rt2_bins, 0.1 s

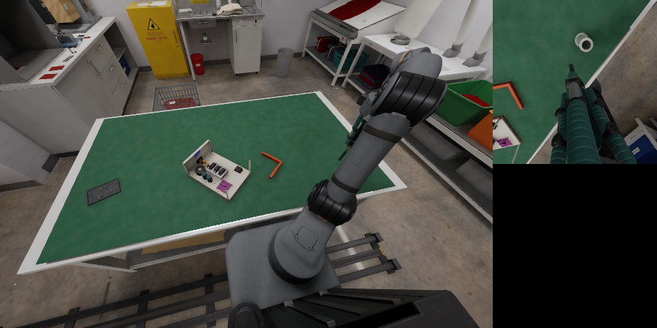R 393 -399 270, 0 1 -100, -26 -97 -1, 30. Base. Camera 12 152 769, 58 -13 -80, -22 -98 0

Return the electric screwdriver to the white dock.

0 125 116 119 128 128 128 255 128 128 128
